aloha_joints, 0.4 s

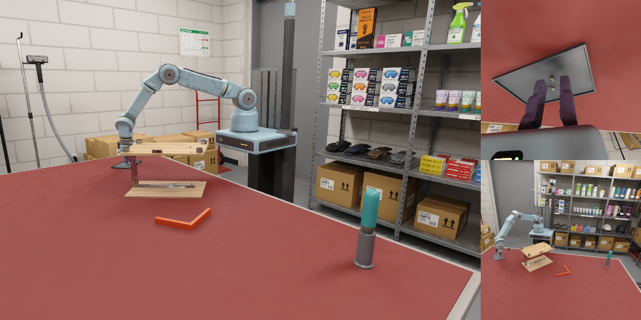R joints 23 67 -9 78 1 38 17, 599 -300 33, 3 -6 -100, 89 46 0, 21. Torso joints 590. Base. Camera 1219 1221 450, -66 -71 -26, -73 68 1
[0.407, 1.169, -0.155, 1.363, 0.021, 0.658, 0.296, 0.29, 0.590, 0.000, 0.000, 0.000]

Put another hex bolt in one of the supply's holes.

[0.418, 1.173, -0.151, 1.375, 0.026, 0.638, 0.292, 0.14, 0.590, 0.000, 0.000, 0.000]
